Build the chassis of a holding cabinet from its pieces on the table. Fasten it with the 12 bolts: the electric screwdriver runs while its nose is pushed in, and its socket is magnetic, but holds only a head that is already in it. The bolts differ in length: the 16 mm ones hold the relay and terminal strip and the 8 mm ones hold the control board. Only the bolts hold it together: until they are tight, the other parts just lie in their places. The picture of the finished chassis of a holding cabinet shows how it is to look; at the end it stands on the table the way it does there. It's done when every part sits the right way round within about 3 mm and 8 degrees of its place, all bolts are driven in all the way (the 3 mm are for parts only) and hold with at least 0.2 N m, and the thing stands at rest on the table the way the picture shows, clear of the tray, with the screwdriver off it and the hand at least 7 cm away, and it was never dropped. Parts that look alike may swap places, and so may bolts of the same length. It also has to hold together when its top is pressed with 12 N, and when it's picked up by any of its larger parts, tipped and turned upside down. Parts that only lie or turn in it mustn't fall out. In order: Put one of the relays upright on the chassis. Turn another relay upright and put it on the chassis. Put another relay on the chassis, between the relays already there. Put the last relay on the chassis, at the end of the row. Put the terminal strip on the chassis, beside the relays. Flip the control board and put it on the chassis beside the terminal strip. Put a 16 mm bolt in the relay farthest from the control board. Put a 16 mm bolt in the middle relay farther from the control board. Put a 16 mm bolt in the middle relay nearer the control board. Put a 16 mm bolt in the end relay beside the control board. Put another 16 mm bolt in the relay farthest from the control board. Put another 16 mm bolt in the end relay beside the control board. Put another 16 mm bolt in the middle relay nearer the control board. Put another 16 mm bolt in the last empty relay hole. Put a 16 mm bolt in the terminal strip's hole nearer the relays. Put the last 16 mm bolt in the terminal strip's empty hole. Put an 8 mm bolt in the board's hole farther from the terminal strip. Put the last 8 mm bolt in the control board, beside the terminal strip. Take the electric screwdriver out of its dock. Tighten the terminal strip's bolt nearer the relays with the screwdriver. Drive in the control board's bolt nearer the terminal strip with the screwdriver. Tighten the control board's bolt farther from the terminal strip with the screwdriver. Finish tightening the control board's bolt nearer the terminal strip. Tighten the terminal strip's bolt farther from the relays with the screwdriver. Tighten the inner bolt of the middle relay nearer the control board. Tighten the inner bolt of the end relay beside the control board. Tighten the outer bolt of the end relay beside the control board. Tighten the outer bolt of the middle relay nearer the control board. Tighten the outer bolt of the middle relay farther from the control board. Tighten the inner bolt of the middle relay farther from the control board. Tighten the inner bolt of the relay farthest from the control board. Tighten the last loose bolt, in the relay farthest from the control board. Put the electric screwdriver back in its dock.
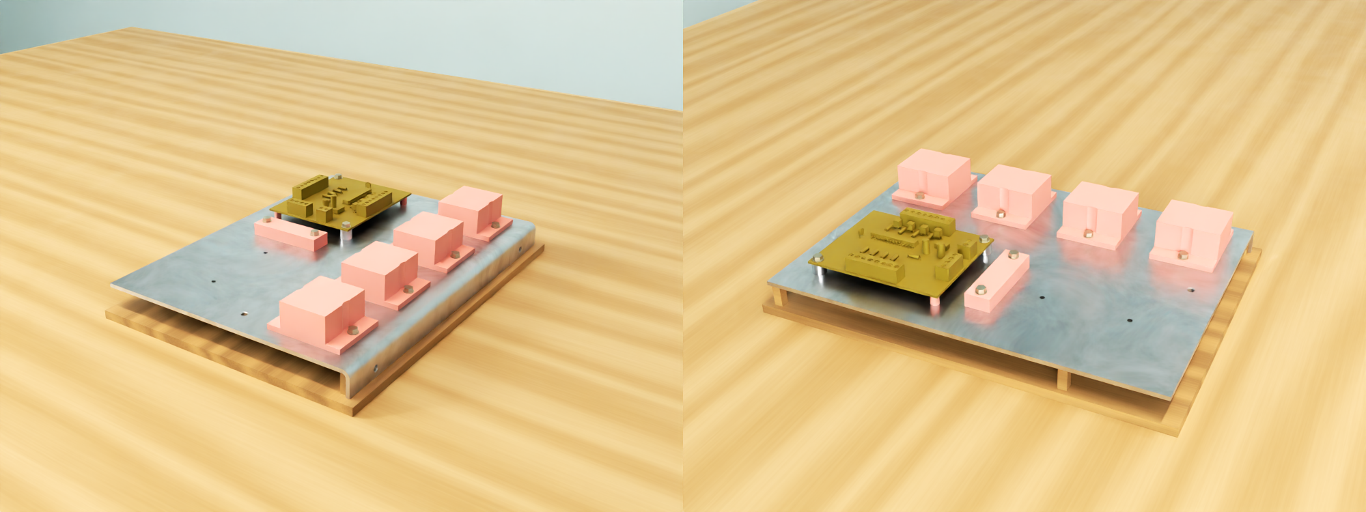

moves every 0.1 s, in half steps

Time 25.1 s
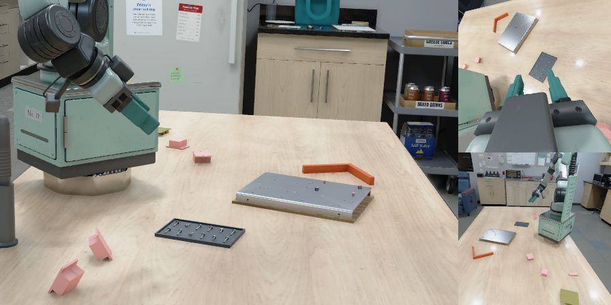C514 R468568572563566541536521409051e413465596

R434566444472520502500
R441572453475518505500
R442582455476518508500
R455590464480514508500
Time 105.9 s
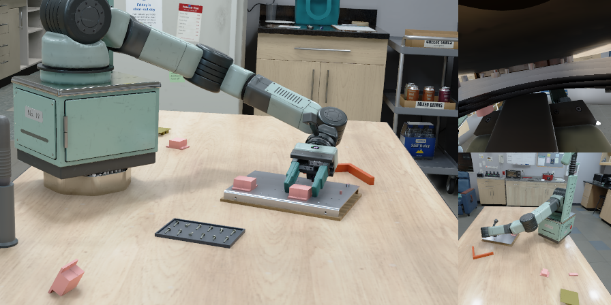C514 R545613639466542416593500463050e492561712

R501472498503502499500
R496458487516504495500
R488450471532508489500
R481462457547514481500
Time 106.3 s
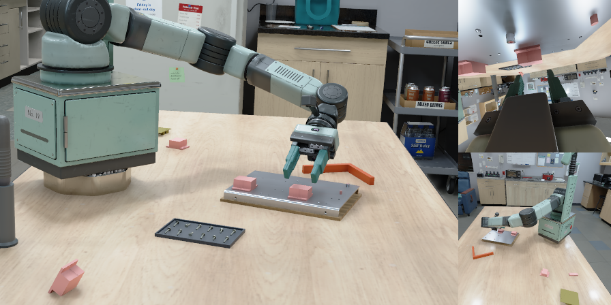C514 R543604635466558426591501458050e493550715

R477476444557520475500
R474490440556524468500
R474494436553530462500
R472500439547536459500
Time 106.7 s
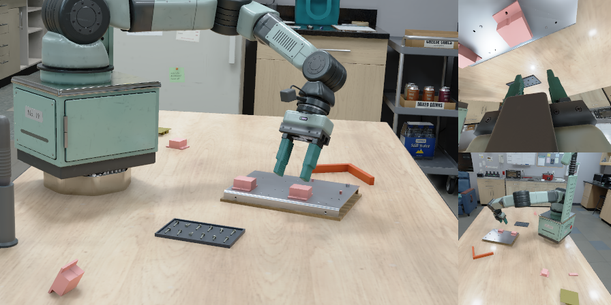C514 R537602621475590464580499441050e503525705

R471500441544540457500
R471500443537540458500
R470498440531546455500
R466498443527550455500
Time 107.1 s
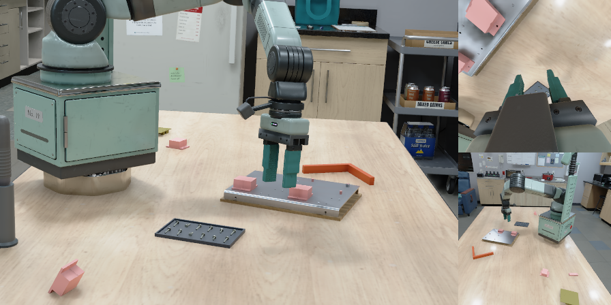C514 R530602608500600493555494417050e508505682

R465496444522552457500
R465498444519556458500e497462411
R465498444515558461500
R464500446512558463500
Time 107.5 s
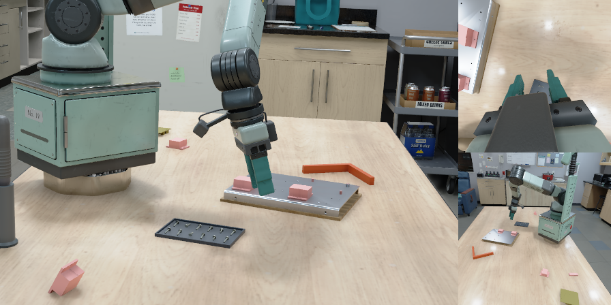C514 R522602596530595499513495401050e508496662

R464500446508560466500e495492439
R464500446505564469500
R463500445502566470500e497504461
R462500447501566471500
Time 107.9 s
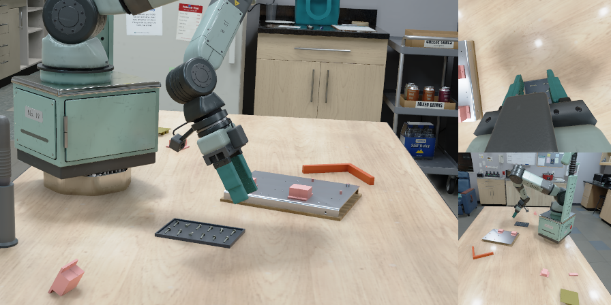C514 R514602585548586482464501407050e506495651

R461498449501566476500e500508478
R461500449499568479500
R463502453497564483500
R478500473498538490500e504508502
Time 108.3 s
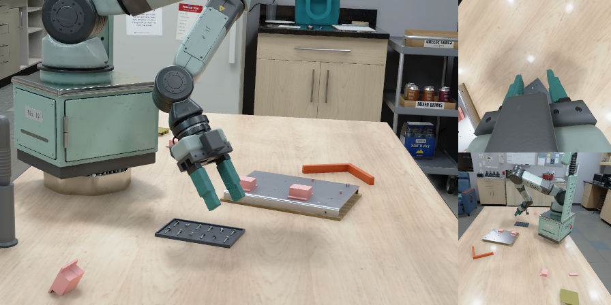C514 R506602574546578459426508433050e506496647

R493500492
hold
hold
R499500497500502500500
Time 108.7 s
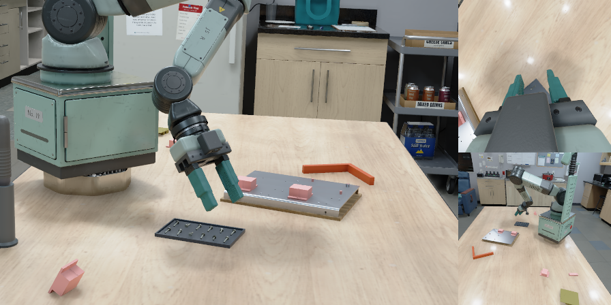C514 R505602574546578458425509434050e507497647

R485498477498526495500
R468498457498554490500
R458500450498568490500e502502505
R454500448497572492500
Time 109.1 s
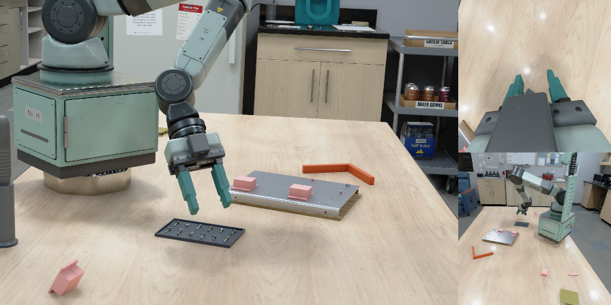C514 R498602565530575441406513469050e507497647

R453500452496572494500
R454498454498572495500
R452500453500574496500
R452500453501572498500
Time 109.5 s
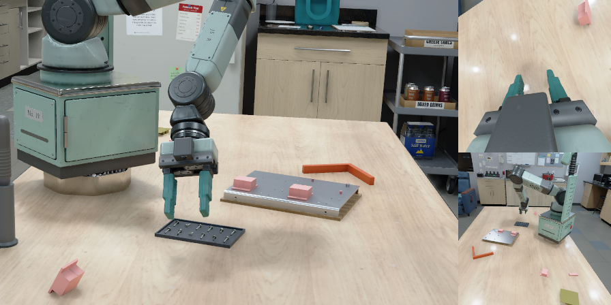C514 R488602555497574433404517523050e506496645

R448498452502572501500
R448498452502572501500
R450498453504570502500
R448498452506572501500e488526431
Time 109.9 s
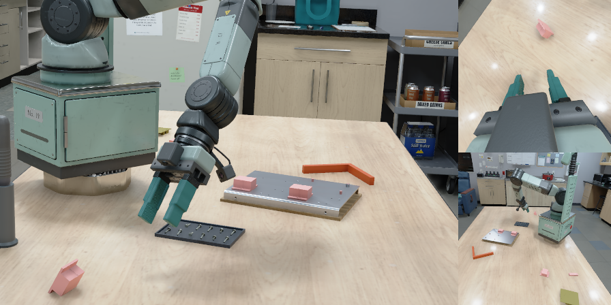C514 R476601544462575446430516570050e505500636

R446500453506570501500
R443502453507570504500
R438502453508572502500
R437502455509570500500e446544390
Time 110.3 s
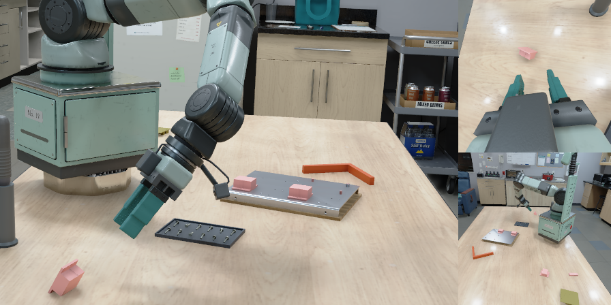C514 R463602534440577478477511597050e500509617

R435502452512572499500
R438504453512570499500
R439512456512564499500
R445524463510556498500
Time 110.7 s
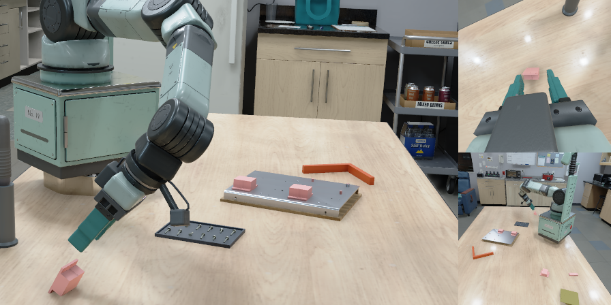C514 R450603524439578516528502596050e481523592

R464530478506536496500
R487528491504514497500
R497516496
hold
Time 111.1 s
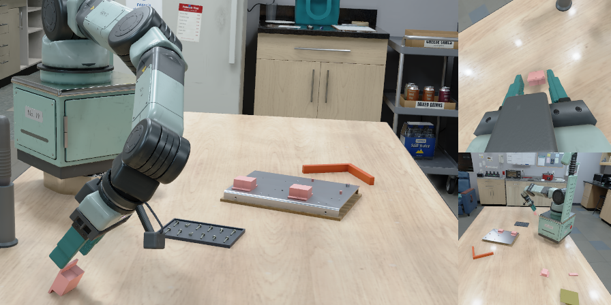C514 R446608522442578524539500592050e468533583

hold
R500500500
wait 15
R500506500
R500520500
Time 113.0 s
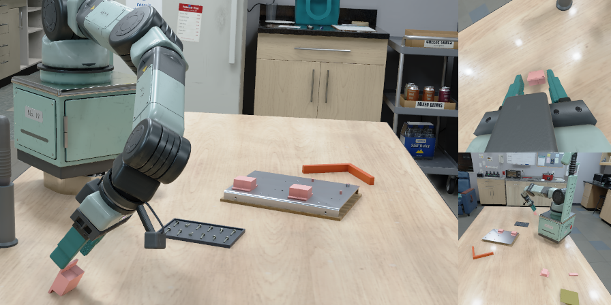C514 R446609522442578524538500592050e468534583

R499532502
R499534502499500502500
R500534500
R500534500
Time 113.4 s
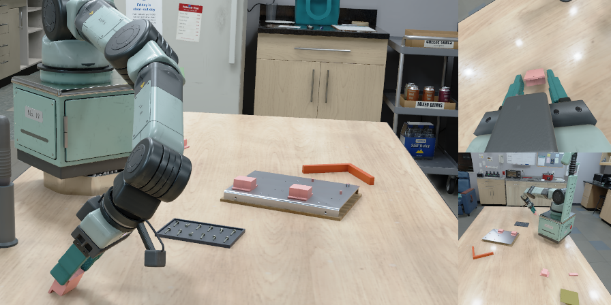C514 R446616522442578524538501592050e466540582

R500532500
R500518500
R500506500500500500479
hold
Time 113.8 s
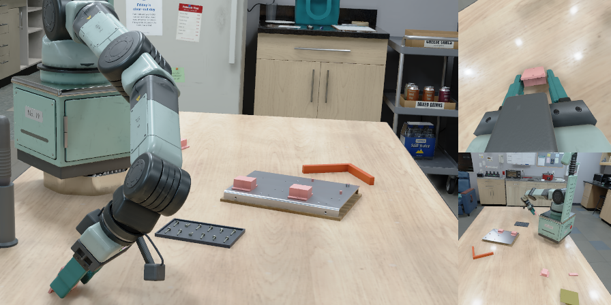C514 R446620522442578524538500592048e463544582

R500502500
hold
hold
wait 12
R500498500
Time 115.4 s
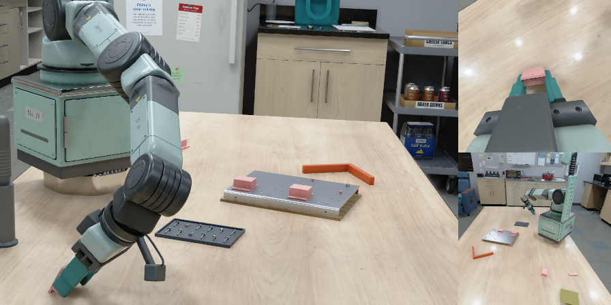C514 R446620522441577524538500592040e463544582

R500486500e509472500
R506470505502498496500
R522450518511496492500
R539440533521492486500
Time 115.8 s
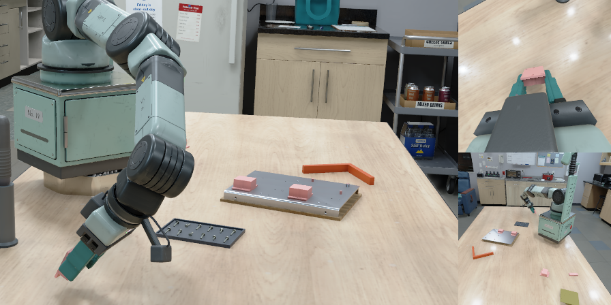C514 R450612525445579527536494593040e467536582

R561450553532486476500
R576466567540484469500
R586480574542482465500
R585488576541482462500
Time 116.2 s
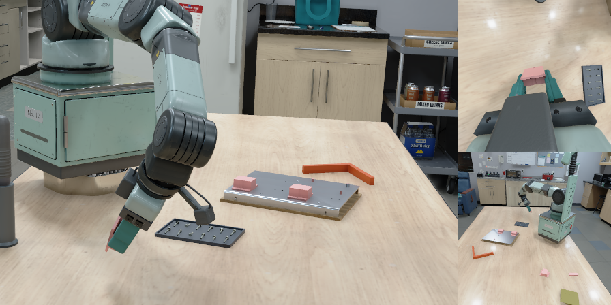C514 R467606539459581543518461590040e472524585

R583496580539482462500
R582498586540482460500
R579500587537482458500
R576500590536484455500
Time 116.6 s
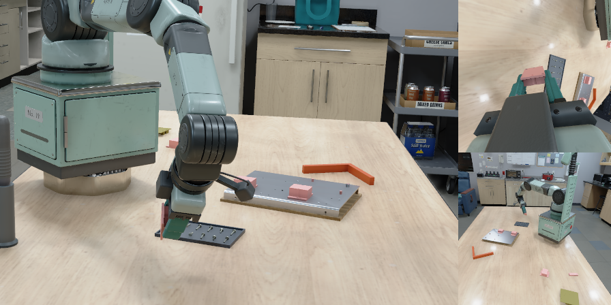C514 R485606558476576561489436576040e474519587

R570498589533484456500
R566498591532484454500
R563498592530486453500
R559500592528490454500
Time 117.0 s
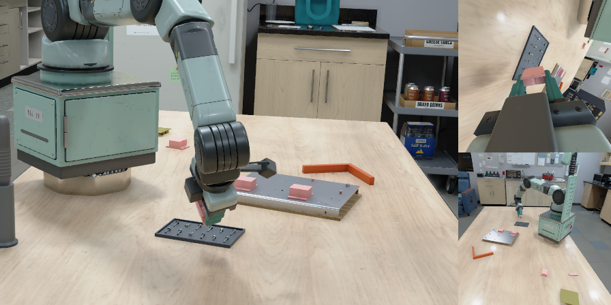C514 R499605578493565576457430557040e475514589

R558502594526490453500
R555502595523490454500e504494504
R555500595523492454500
R556500598522494453500
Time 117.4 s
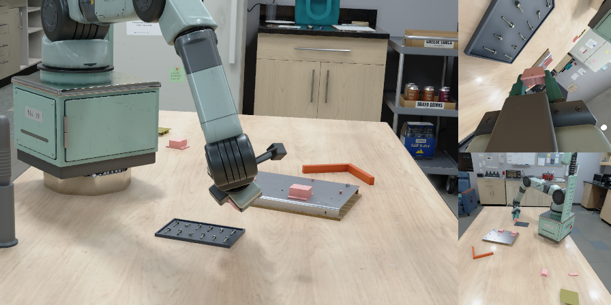C514 R512605599508550586430442541040e476512590

R550500597519498454500
R546498599517498453500
R544498600514500454500
R539502600512502454500
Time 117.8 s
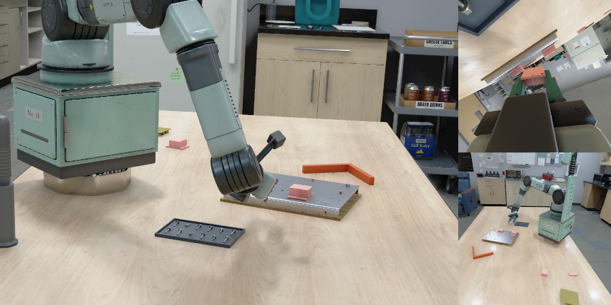C514 R523605622523534591412466534040e476513589

R534504598510504454500
R530504596509504455500
R527506589506506461500
R522510572505506469500
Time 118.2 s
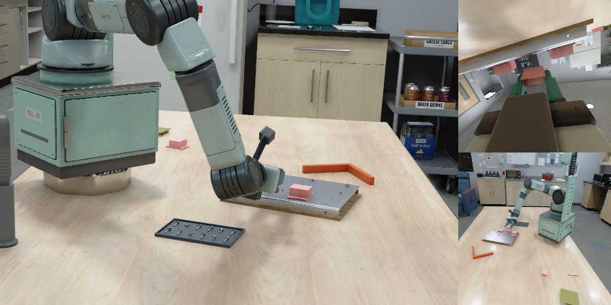C514 R529606642534520592407493536040e474519587

R515520550504504479500
R507526526501504489500
R503524508500502496500
R502520501
